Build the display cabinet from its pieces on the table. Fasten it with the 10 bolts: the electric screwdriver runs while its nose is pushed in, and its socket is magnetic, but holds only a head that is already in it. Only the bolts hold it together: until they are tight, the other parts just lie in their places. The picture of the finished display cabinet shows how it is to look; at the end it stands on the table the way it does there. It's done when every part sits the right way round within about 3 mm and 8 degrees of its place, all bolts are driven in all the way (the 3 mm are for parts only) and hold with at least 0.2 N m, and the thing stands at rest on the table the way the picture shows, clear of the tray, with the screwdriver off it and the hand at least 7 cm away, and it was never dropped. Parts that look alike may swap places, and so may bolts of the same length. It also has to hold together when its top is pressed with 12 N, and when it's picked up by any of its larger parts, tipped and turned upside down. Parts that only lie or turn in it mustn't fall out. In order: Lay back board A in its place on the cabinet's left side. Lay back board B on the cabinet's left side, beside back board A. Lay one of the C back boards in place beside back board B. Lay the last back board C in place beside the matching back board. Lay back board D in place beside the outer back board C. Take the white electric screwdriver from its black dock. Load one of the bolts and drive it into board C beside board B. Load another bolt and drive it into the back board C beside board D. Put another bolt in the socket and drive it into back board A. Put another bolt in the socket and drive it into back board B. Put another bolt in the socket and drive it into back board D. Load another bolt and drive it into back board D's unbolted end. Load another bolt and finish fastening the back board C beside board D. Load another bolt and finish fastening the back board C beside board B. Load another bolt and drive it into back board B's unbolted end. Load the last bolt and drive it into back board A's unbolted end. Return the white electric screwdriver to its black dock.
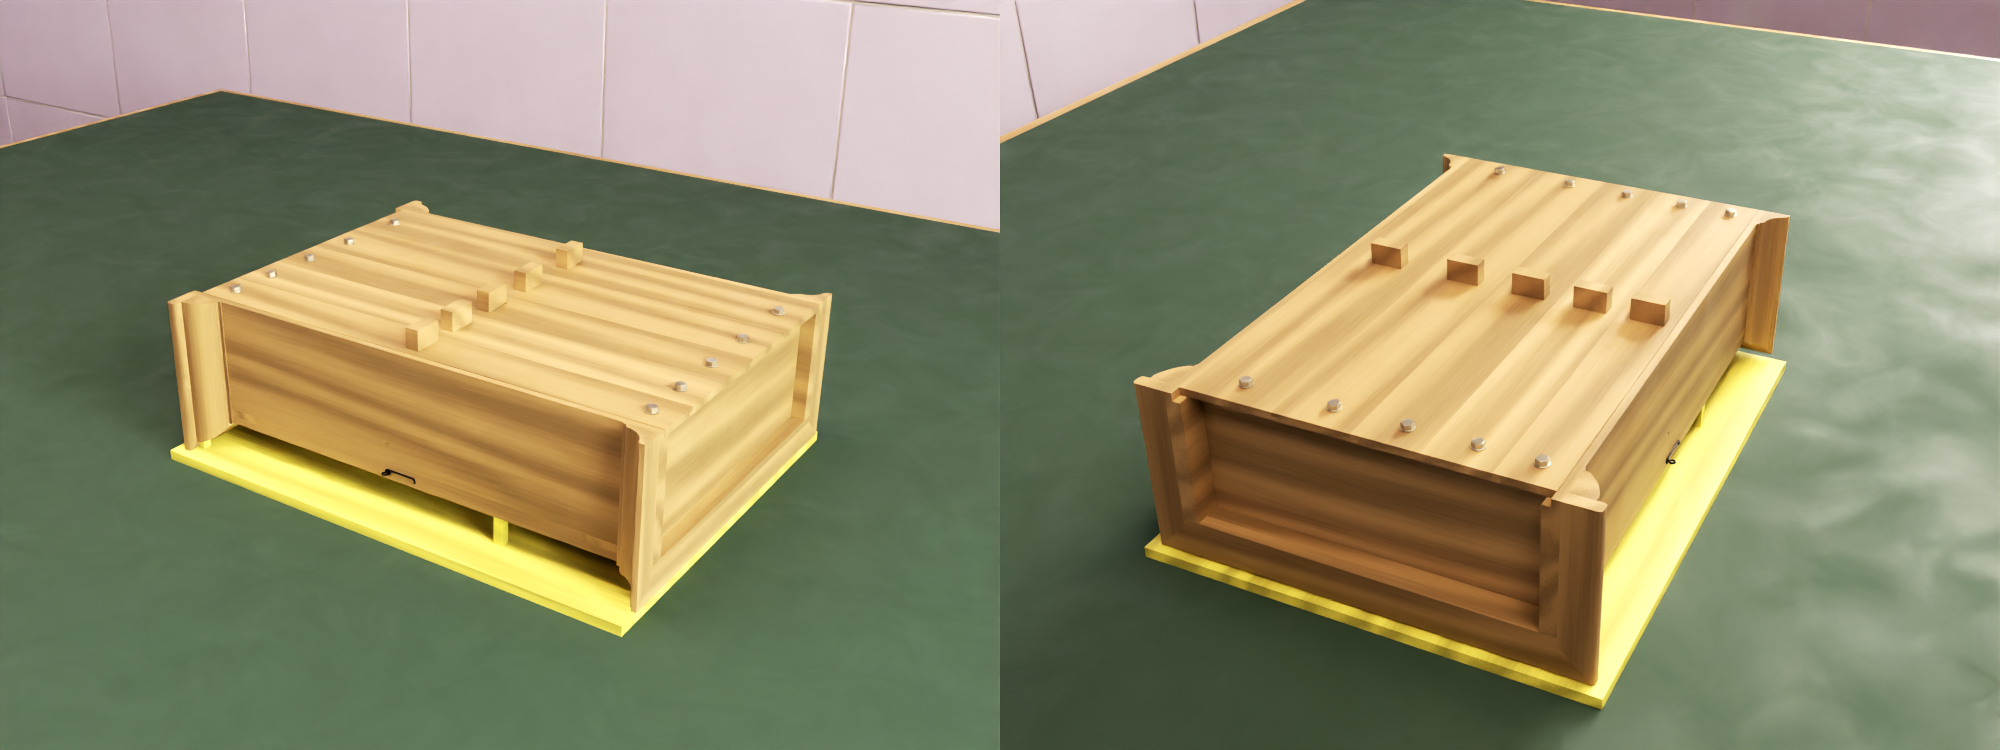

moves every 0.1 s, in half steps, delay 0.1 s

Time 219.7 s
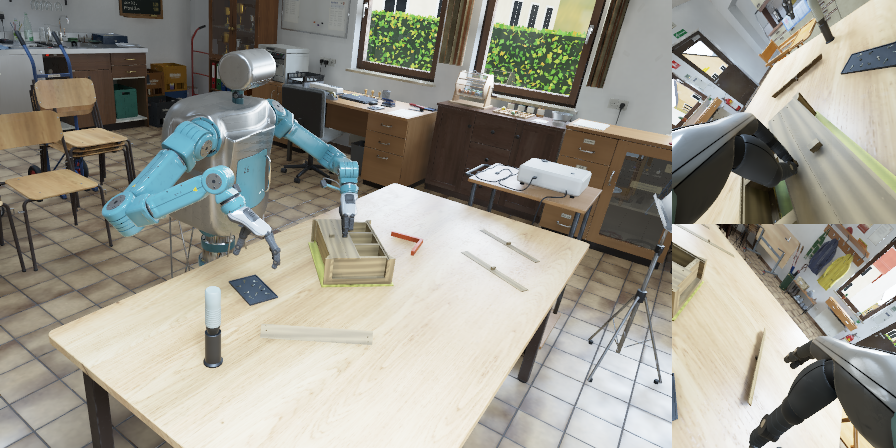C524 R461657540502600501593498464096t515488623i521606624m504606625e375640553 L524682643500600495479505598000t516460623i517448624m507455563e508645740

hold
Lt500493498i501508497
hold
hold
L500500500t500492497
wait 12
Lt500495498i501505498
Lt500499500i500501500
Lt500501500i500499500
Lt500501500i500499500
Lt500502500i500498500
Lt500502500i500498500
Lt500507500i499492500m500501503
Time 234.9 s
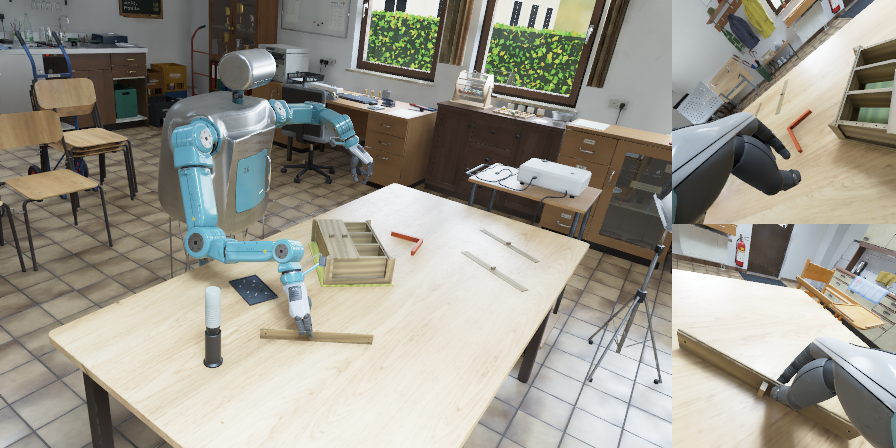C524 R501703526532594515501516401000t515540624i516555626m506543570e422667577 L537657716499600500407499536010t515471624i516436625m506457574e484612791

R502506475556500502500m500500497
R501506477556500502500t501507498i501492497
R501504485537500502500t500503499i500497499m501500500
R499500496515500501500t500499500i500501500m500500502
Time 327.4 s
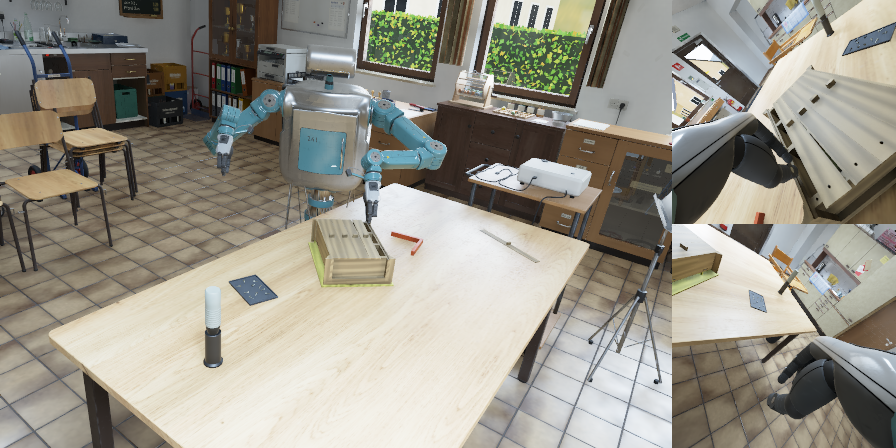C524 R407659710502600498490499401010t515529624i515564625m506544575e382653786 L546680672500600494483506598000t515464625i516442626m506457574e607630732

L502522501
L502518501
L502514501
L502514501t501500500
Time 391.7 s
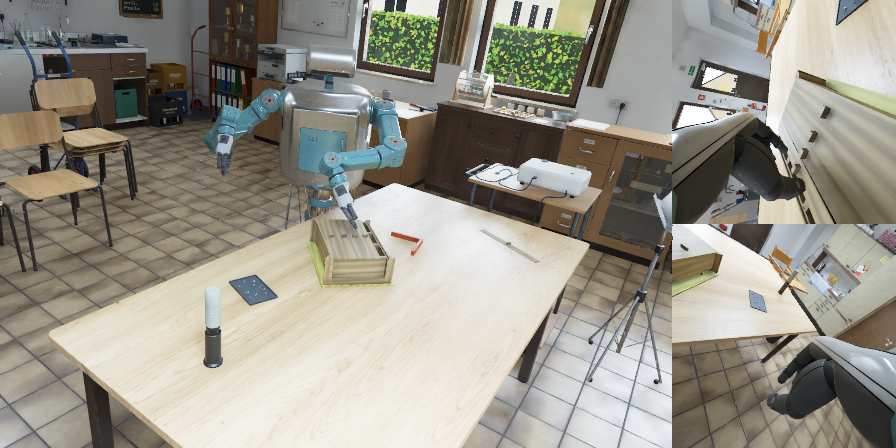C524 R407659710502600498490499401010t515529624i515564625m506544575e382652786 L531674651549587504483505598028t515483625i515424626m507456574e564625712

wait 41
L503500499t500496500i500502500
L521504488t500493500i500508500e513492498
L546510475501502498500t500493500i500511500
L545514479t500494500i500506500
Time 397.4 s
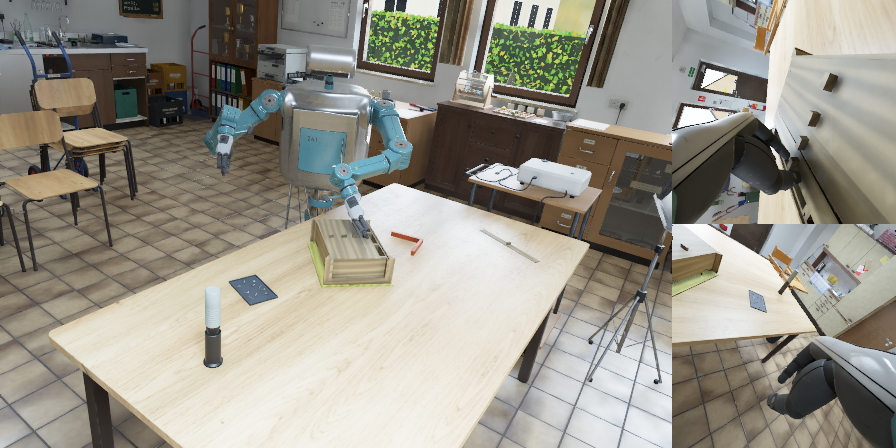C524 R407659710502600498490499401010t515529624i515564625m506544575e382653786 L542682647550586503485505599011t515471625i515435626m506456574e571627713

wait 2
Lt500499500i500501500
Lt500494500i501506500
hold
Lt500494500i500506500
Lt500498499i500503499
Lt501494498i501507498m500500498
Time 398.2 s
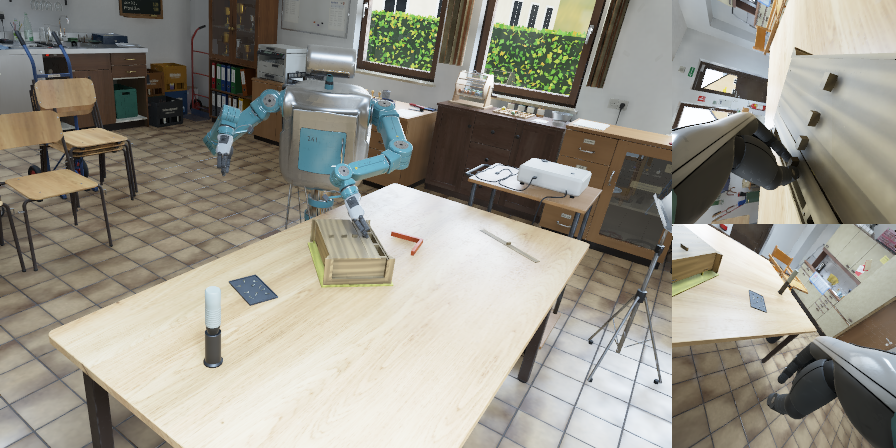C524 R407659710502600498490499401010t515529624i515564625m506544575e382653786 L542682647550586503485505599001t515465624i516442626m506456574e571627713

Lt501492498i502508498m500500497
Li501507498m500500497
Lm500500497
Lm500500497
Lt500494498i501506498m500500497
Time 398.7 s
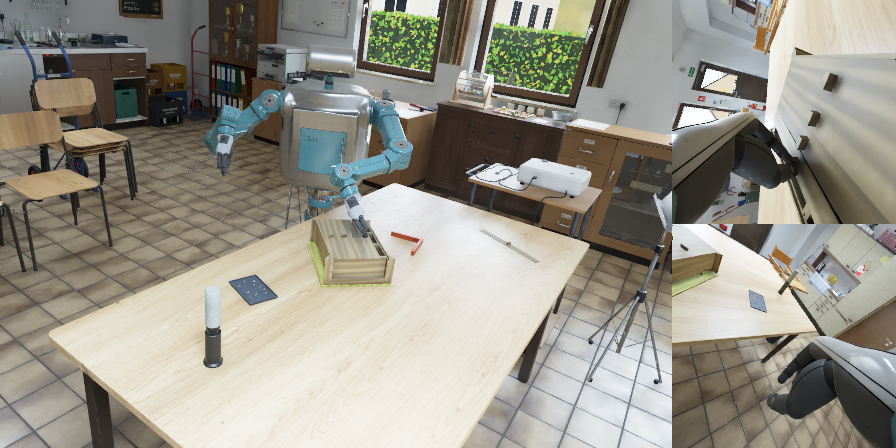C524 R407659710502600498490499401010t515529624i515564625m506544575e382653786 L542682647550586503485505599000t515462624i516445625m506456570e571627713

Lm500500497
Lm500500497
Li500503499m500500497
L501498503t501497499m500500497
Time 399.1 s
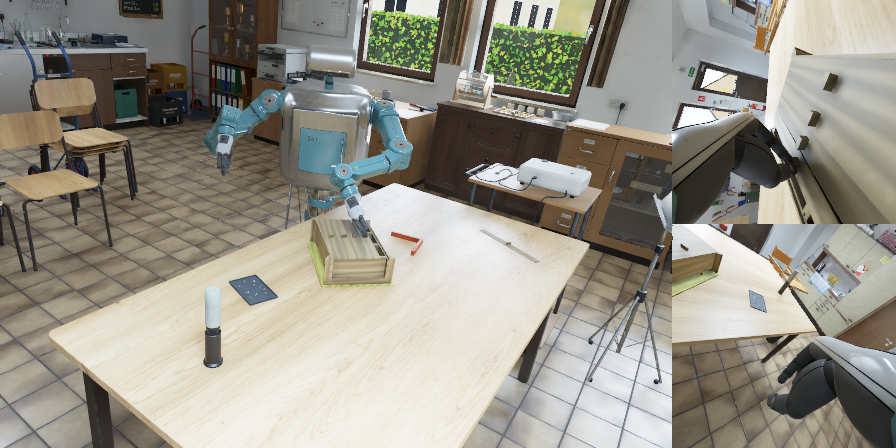C524 R407659710502600498490499401010t515529624i515564625m506544575e382653786 L542682647551586503485505599000t515460623i517447624m506456566e571627713

L501496503t501495498i501505498
L500494500t501494498i501507497m500499498
L498492499
L500490500m500499499
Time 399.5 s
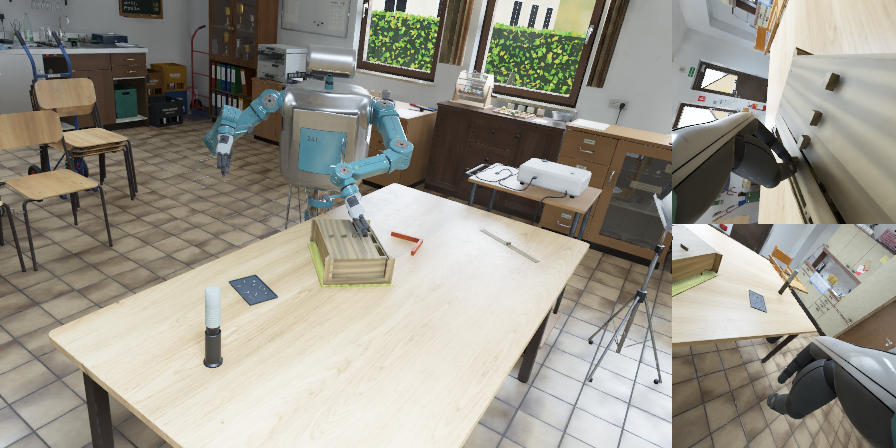C524 R407659710502600498490499401010t515529624i515564625m506544575e382653786 L542681647550586503485505599000t516459623i517447624m506455564e571627713

L500488500t500495499
L500486500
L499486502
hold
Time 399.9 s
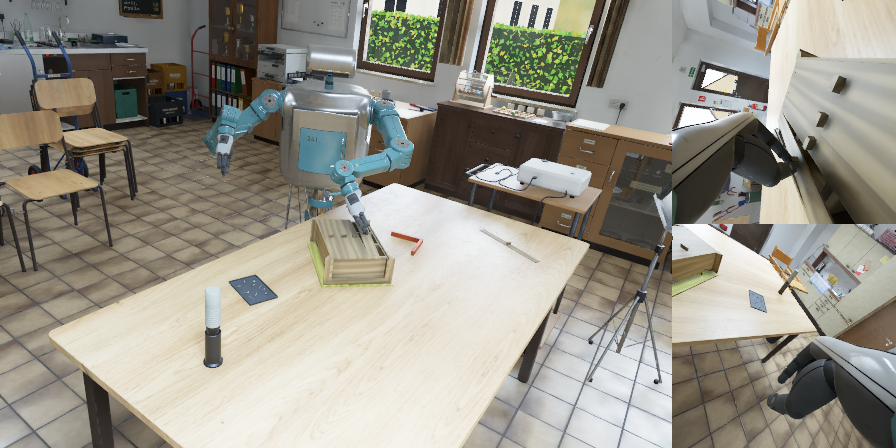C524 R407659710502600498490499401010t515529624i515564625m506544575e382653786 L542678647550586503485505599000t515458623i516446624m506455563e572625713

hold
Lt501497499i502509497
hold
hold
Li501509497
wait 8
L503494505
L511480516
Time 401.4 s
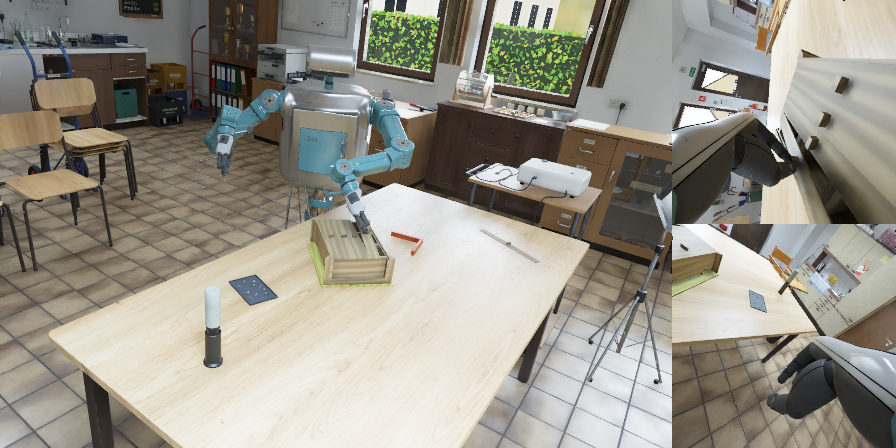C524 R407659710502600498490499401010t515529624i515564625m506544575e382653786 L542678647550586503485505599000t516458623i517446625m506455563e572625713

L523468533
L539464555t500495498i501510496e566482516
L550466567502498501500t501493498i501508497
L552464572
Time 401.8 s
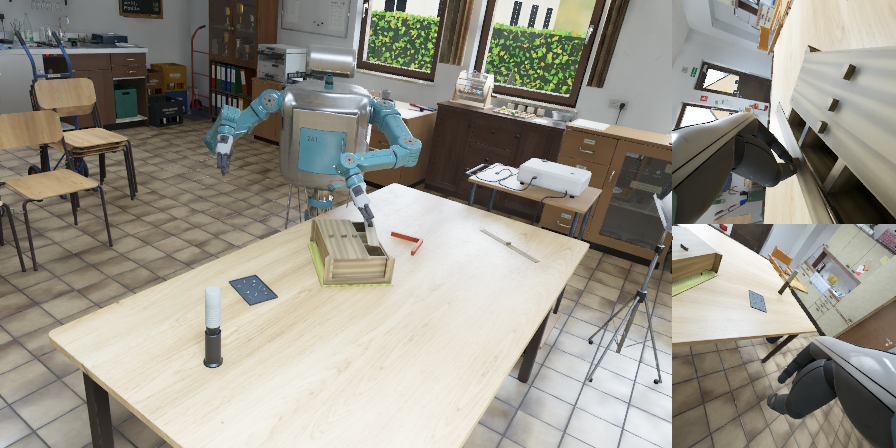C524 R407659710502600498490498401010t515529624i515564625m506544575e382652786 L549672656550586503485506599000t515460623i517448624m507455563e585622716

L550462573500498500500i501506498
L550464571500498500500t501494498
L548470566502496501500t501494498
L483512475500500500500
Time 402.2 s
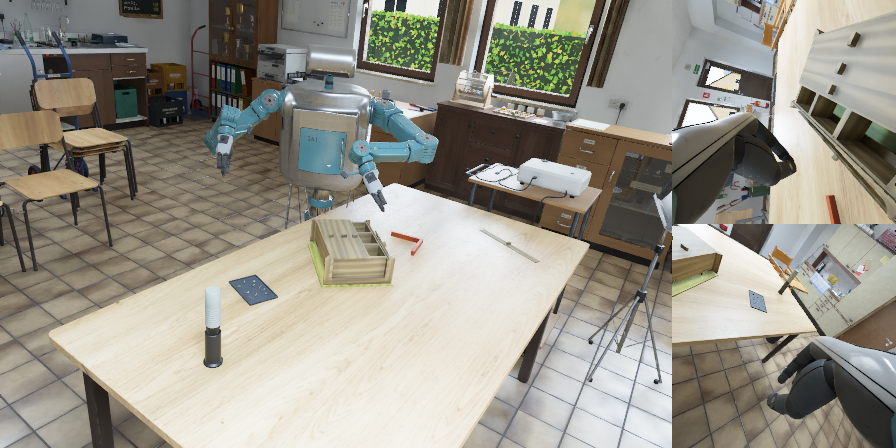C524 R407659710502600498490499401010t515529624i515564625m506544575e382653786 L560664671550587503484506599000t515458623i517450624m507455563e600620723

hold
hold
hold
hold
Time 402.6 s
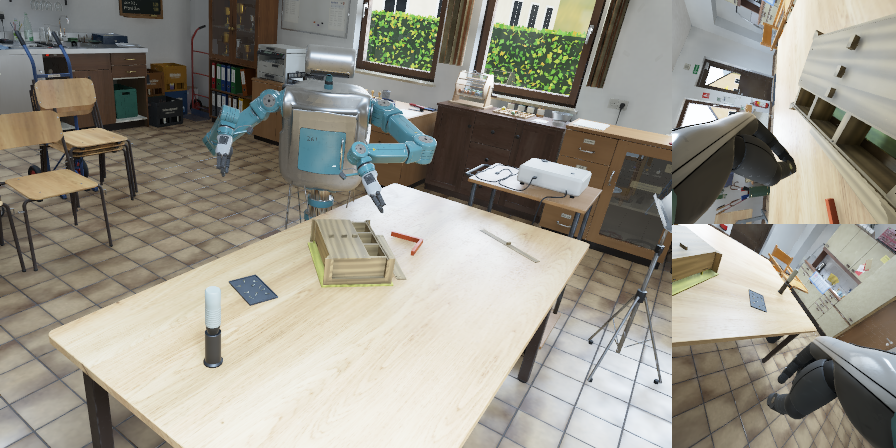C524 R407659710502600498490499401010t515529624i515564625m506544575e382652786 L556666666550587503484506599000t515458623i517450624m507455563e594621720

hold
hold
hold
hold
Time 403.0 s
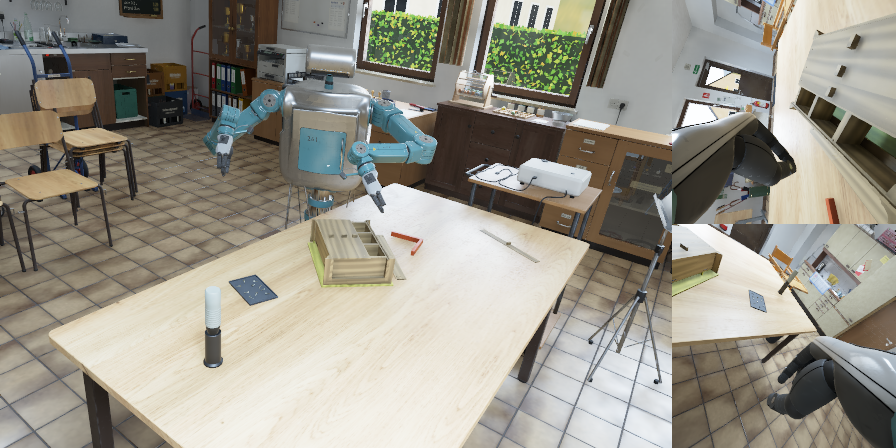C524 R407659710502600498490499401010t515529624i515564625m506544575e382652786 L556666666550587503484506599000t515458623i517450624m507455563e594622720

hold
hold
hold
hold
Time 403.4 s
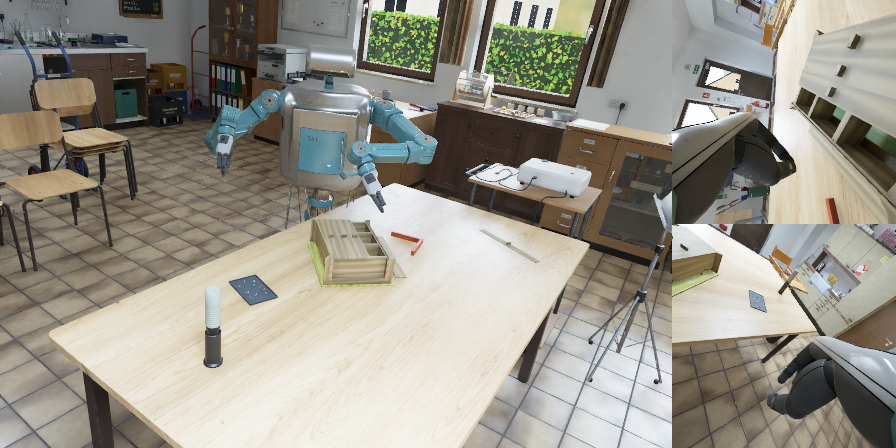C524 R407659710502600498490499401010t515529624i515564625m506544575e382652786 L556666666550587503484506599000t515458623i517450624m507455563e594622720

hold
hold
hold
hold
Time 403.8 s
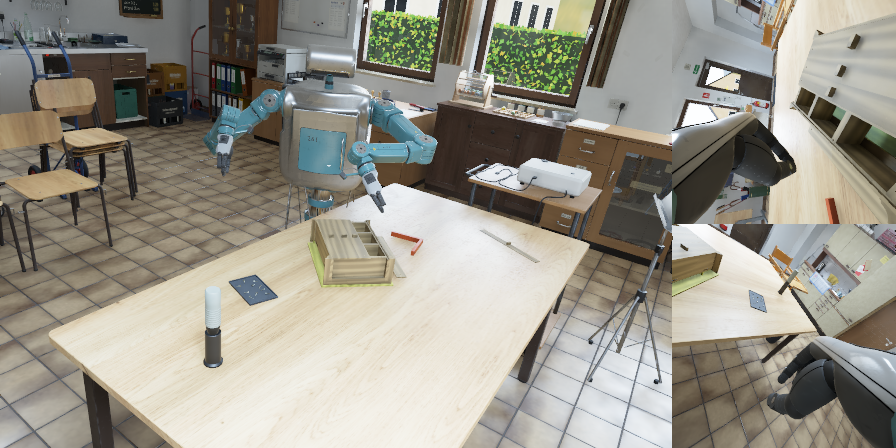C524 R407659710502600498490499401010t515529624i515564625m506544575e382652786 L556666666550587503484506599000t515458623i517450624m507455563e594622720

hold
hold
hold
hold
